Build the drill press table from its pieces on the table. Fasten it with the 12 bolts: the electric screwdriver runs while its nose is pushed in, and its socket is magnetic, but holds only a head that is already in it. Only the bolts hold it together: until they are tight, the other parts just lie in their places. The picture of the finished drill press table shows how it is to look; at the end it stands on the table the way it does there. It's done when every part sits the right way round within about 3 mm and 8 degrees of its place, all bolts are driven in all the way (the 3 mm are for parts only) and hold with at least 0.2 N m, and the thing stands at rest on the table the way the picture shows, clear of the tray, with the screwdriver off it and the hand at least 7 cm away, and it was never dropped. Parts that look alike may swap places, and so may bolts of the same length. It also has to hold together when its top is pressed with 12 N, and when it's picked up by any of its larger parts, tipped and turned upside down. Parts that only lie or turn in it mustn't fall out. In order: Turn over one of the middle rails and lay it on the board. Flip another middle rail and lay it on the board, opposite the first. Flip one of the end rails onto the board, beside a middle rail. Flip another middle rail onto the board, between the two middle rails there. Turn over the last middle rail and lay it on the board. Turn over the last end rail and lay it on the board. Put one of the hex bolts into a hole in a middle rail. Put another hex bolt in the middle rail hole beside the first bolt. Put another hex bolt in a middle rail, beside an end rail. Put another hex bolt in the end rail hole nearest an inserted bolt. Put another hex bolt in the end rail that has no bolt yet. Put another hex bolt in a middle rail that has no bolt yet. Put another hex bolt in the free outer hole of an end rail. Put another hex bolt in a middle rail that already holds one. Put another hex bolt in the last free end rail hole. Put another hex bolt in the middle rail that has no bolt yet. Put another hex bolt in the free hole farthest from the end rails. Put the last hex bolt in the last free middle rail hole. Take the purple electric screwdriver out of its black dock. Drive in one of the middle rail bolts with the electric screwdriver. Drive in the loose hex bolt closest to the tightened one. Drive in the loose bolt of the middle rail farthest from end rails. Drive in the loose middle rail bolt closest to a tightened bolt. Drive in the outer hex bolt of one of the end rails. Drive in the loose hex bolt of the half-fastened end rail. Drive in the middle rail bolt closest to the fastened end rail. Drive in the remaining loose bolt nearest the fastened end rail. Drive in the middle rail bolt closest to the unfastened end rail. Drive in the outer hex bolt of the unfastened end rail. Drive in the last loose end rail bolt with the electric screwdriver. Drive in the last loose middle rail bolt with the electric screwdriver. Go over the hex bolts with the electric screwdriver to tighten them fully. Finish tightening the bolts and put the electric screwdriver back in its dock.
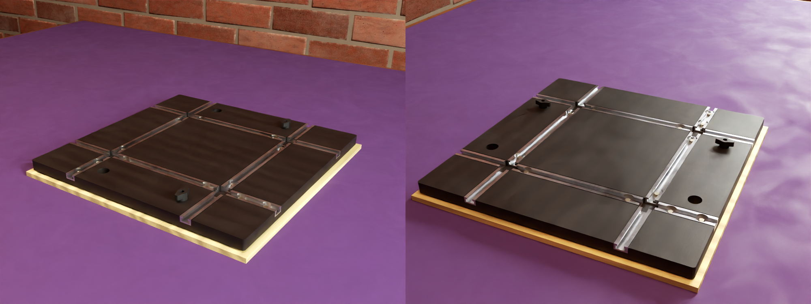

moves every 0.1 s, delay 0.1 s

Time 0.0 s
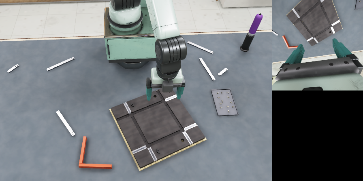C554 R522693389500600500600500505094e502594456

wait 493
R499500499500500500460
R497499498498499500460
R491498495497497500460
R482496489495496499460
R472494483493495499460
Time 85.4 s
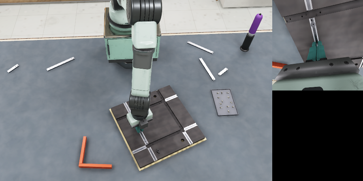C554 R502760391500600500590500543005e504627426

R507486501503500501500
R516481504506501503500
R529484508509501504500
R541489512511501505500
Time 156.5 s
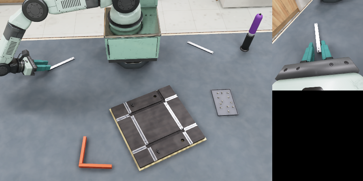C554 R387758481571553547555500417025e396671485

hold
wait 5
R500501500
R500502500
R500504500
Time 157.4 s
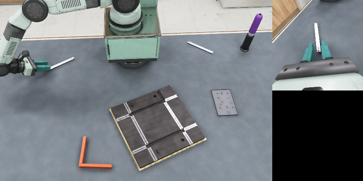C554 R387758481571553547555500417025e396672485

R500506500
R500507501
R500506501
R500505500
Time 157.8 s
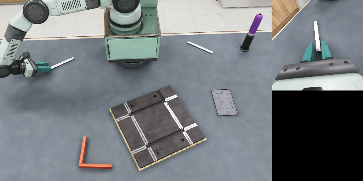C554 R387761481571553547555500417025e396674485

hold
R500502500
R500501500500500500497
hold
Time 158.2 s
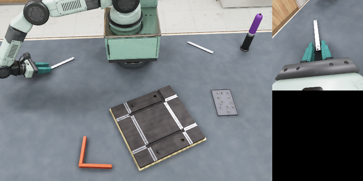C554 R387762481571553547555500417023e396675485

R500500500500500500497
R500500500500500500497
R500500500500500500497
R500500500500500500497
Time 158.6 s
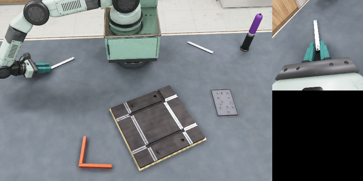C554 R387762481571553547555500417017e396675485

R500500500500500500497
R500500500500500500497
R500500500500500500497
hold
R500500500500500500497
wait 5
R500498500
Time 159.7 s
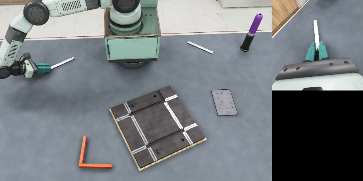C554 R387762481571553547555500417013e396675485

R500495500499500502500
R500490500498501504500
R500483500496501506500
R500476500494500509500e500455516
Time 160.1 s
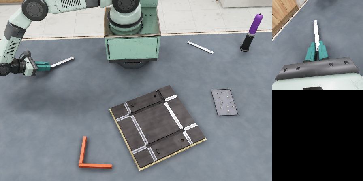C554 R387758481568558544555500416013e396666487

R499471500492500511500
R499469501491500513500
R499471501491500514500
R498472502490500515500
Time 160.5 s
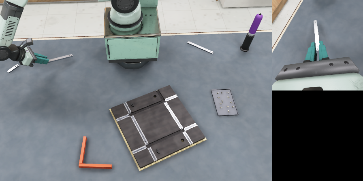C554 R387745482555575536555500416013e399642495

R498474502490500515500
R498475502490500515500e521455523
R496476503490500515500
R496478502490500515500
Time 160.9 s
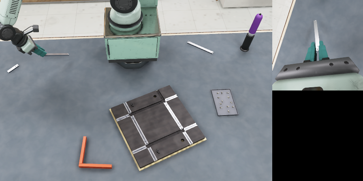C554 R386734483535591523555500417013e408621505

R495479502490500515500
R495482502490500515500
R495484502490500515500
R495485502490500515500
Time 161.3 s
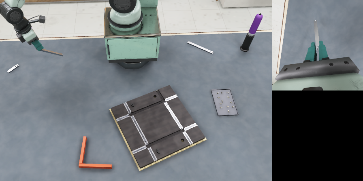C554 R384727483515598511555500417013e417610510

R495488502490500515500
R495490502489500515500
R495493501490500515500
R494495501490500515500
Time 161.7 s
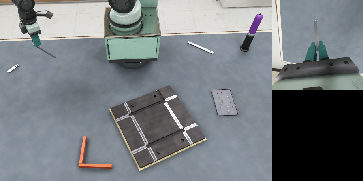C554 R382722484492600495555500417013e427600515

R494498501490500515500
R495501502490500516500
R496504500490500515500
R496506500489500515500
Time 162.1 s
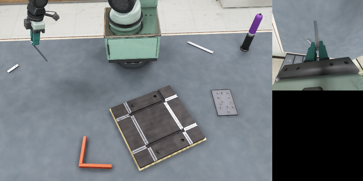C554 R379722485467592479555500417013e433596514

R496509499489500516500
R497513499490500516500
R497517500491500515500
R502520503491501514500
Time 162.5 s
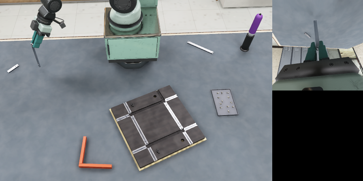C554 R378728484447578465555500417013e424602509

R512520509493501510500
R522521515
R530524520502500497500
R532528522507500491500
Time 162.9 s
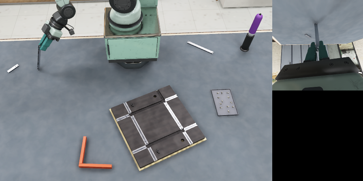C554 R387737491442572462555500416014e414614515

R526527518509500487500
R521527514510500484500
R517527509511500484500
R514528507511500484500
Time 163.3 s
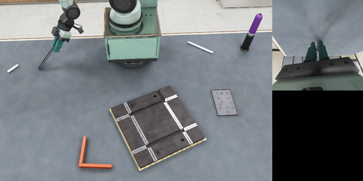C554 R397748497458587473555500416013e412617511

R511527507511500483500
R508523506510500484500
R506518503510500484500
R504514502510500485500
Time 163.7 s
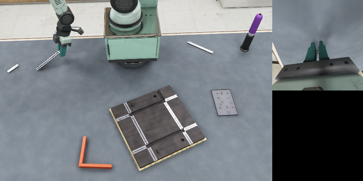C554 R401759500480597487555500416014e409620504

R502511501509500488500
R501509501507500490500
R500507501505500492500
R500506500504500494500
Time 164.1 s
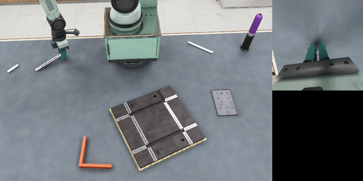C554 R402763500495600497555500417014e408622500

R501504500503500496500
R500502500501500498514
R500501500500500499500
hold
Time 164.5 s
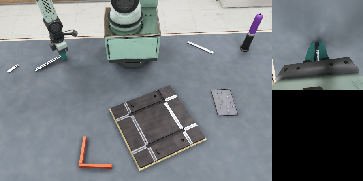C554 R402764500500600500555500416027e407624499

hold
R498499499
R495499497
R490498494
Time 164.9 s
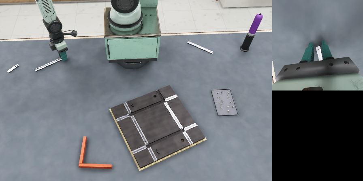C554 R401764500500600500555500417028e407624499

R483498490
R478498486
R477499484
R478499485
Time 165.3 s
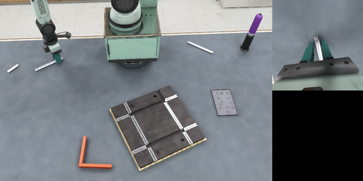C554 R392763494500600500555500417028e407624499

R480499487
R485499491
R490499493
R495499496
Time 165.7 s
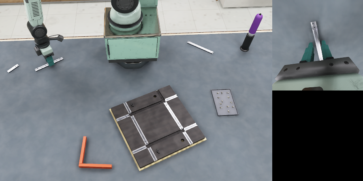C554 R385763490500600500555500417028e406625498

hold
hold
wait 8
R500500500500500500503
R500501500
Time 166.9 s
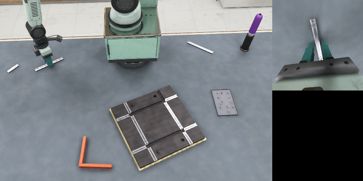C554 R385763489500600500555500417028e406625498

R499502500
R499503499500500500495
R500503499
R500503500
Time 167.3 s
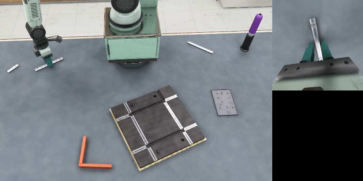C554 R385764489500600500555500417026e405626498

R499502500
hold
hold
R500500500500500500474
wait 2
